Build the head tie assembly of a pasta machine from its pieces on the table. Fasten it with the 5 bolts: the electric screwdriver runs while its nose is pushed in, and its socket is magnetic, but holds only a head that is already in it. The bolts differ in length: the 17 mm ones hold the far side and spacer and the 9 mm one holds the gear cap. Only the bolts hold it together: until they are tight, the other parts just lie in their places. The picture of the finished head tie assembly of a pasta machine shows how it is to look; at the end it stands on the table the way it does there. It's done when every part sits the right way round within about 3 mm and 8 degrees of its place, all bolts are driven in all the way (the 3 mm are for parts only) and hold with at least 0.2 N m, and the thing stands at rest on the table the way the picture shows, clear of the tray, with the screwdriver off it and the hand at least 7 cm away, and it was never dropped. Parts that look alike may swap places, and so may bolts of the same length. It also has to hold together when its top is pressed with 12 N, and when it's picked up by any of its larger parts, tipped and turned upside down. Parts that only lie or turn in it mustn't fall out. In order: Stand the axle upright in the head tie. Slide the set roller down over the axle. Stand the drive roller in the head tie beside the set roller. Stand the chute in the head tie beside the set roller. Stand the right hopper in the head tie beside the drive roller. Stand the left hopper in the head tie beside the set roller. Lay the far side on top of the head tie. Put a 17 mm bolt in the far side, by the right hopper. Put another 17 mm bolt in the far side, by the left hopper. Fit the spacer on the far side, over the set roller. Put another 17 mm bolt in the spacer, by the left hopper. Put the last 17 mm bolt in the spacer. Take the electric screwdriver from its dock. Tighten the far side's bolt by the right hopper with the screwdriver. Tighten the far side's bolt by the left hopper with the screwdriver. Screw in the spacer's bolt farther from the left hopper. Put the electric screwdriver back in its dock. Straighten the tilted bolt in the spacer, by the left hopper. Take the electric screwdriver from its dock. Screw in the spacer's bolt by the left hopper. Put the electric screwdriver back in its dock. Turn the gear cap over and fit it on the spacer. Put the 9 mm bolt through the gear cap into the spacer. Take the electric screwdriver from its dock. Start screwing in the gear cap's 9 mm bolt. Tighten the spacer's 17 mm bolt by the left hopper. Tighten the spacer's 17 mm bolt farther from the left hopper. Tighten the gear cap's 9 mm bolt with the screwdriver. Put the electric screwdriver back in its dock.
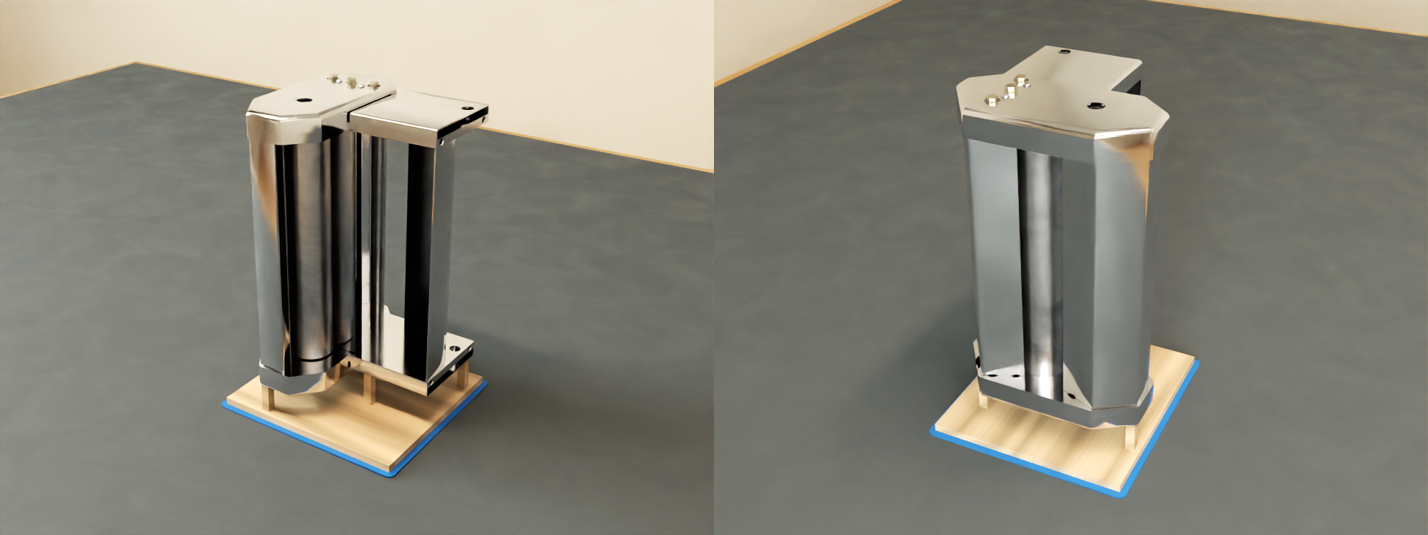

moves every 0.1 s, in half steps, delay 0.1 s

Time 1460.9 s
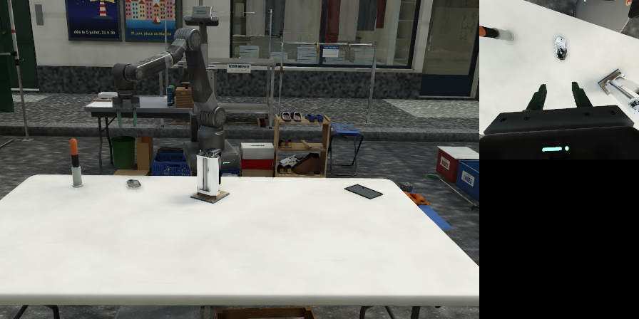C518 R379612710502600498593499537050e442521773

R403502518500504502500
R401506520500504502500
R399508519500506502500
R399508519
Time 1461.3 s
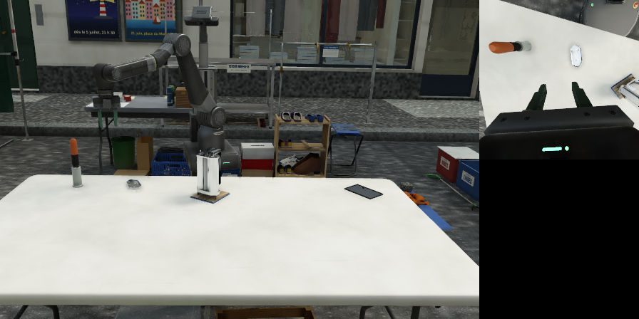C518 R358613713501600498594499534050e430527769

R401510518502504502500
R403512520502504502500
R405516518500504502500
R409520516500506502500
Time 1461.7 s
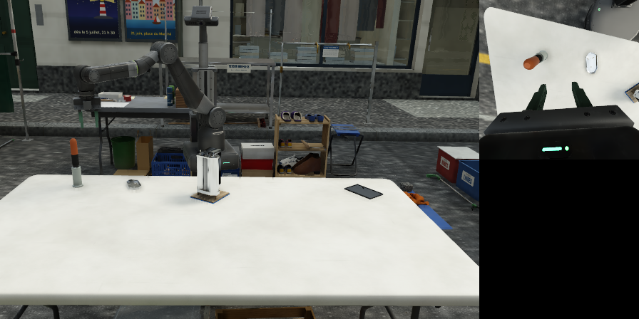C518 R333616718501600499595499530050e412539764

R419526515
R435530512500504502500
R456532509500504502500
R478534507
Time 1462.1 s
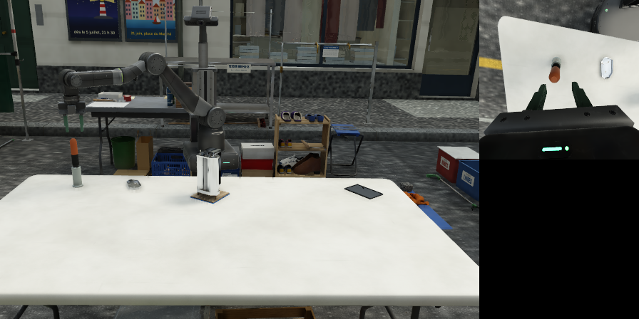C518 R318623720501600500596500527050e401550761

R492528505
hold
hold
hold
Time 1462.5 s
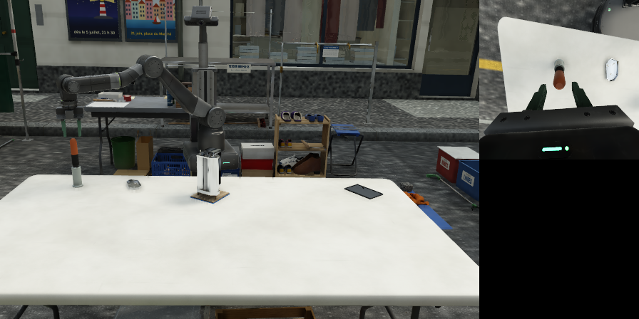C518 R317626721500600500596500527050e399551761

hold
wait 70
R502502500
R502512500500502500500
R502524500
